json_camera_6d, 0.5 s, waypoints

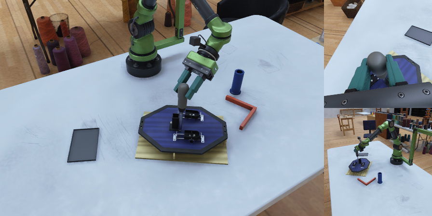R 67 -50 850, -54 84 -5, -75 -46 47, 34. Camera 768, -1 -73 -68
{"arm": {"position": [0.067, -0.050, 0.850], "rotation": [-0.370, -0.291, -0.882, -0.755, -0.460, 0.468], "gripper": 0.034}}

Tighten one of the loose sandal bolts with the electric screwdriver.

{"arm": {"position": [0.102, -0.046, 0.809], "rotation": [-0.383, -0.300, -0.874, -0.754, -0.445, 0.483], "gripper": 0.000}}
